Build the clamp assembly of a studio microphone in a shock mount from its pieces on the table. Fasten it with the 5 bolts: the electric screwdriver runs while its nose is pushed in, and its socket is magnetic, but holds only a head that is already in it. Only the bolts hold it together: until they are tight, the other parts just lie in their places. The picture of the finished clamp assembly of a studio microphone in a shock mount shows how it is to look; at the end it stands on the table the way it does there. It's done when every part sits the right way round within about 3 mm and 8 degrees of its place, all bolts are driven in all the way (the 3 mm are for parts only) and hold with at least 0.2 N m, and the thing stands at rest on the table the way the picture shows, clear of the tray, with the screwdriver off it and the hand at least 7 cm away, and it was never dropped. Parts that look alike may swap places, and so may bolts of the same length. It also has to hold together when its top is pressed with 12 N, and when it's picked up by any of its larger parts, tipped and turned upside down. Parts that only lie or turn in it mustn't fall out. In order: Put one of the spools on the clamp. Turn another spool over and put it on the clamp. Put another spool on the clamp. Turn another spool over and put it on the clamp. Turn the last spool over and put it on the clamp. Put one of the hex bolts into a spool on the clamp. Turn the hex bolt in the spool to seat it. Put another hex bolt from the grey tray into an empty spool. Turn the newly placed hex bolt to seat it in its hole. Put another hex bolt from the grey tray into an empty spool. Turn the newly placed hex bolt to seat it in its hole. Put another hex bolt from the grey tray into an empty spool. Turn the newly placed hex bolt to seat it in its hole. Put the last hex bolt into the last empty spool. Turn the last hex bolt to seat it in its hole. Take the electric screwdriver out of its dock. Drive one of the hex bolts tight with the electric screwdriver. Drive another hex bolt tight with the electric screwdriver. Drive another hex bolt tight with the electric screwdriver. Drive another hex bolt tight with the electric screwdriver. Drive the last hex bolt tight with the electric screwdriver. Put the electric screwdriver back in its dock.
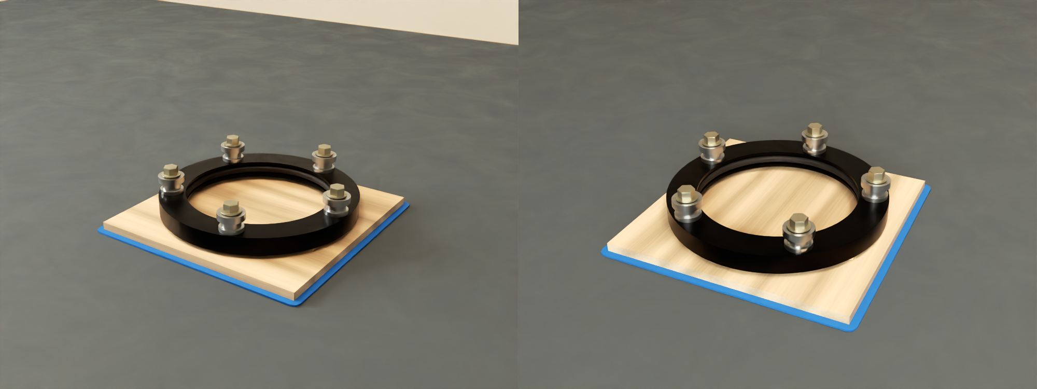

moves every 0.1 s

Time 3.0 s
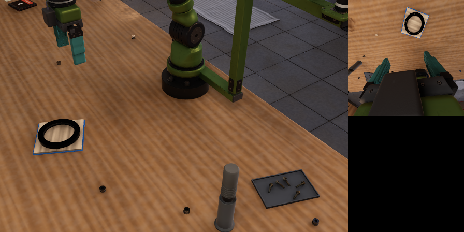C539 R437627466499600500443500583094e492575520

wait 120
R500500500500500500497
R501503498500499500500
R503506496500498501488
R504513490499496501500
R505521485498494502477
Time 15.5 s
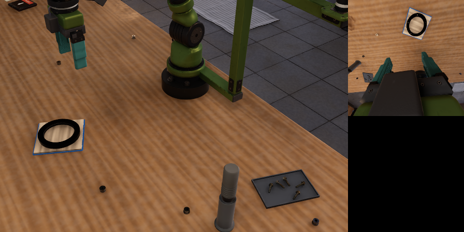C539 R438631463498600499440500580075e492575520

R507529479498492502500
R509535475497490503489
R511540471497489504500
R512542469496488504492
R513543468496488503500
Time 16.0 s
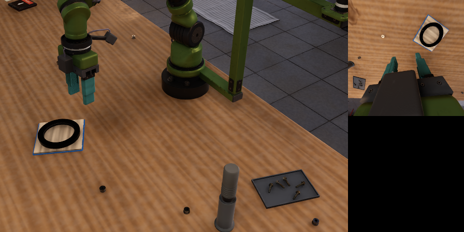C539 R443652448493599493425500567051e491577515

R514542469496487503494
R514542468496487503500
R513543467495488503496
R513544467495488503500
R512544468495488503500
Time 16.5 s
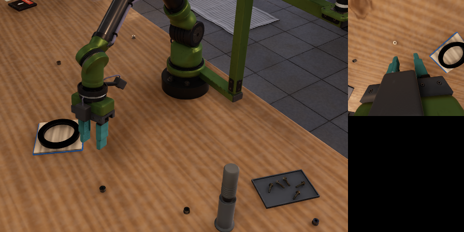C539 R450673432491598484413500550041e486583504

R511541471496489502500
R510536475496491502500
R508529481497493501500
R506524488498495501500
R503517493499497501500
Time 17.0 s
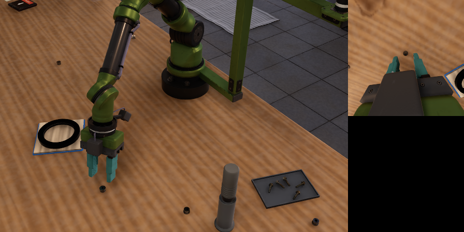C539 R455692420491597477406499535041e482592493

R501510497
R499505499
hold
hold
hold
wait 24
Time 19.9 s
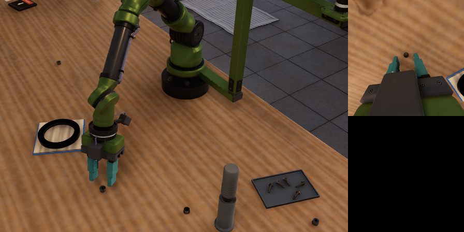C539 R455694419491597477406499535041e482593492

R500501501499500500495
R500503503
R501506504500500500487
R500510503
R500512502500500500483
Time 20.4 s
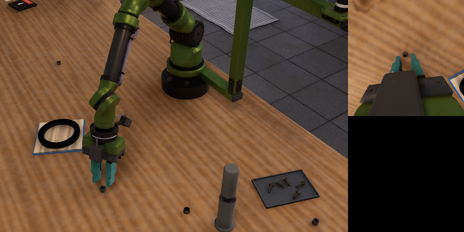C539 R455697421491597477406499535024e481593492

R500511502
R501509501
R500506500
R500503500
hold
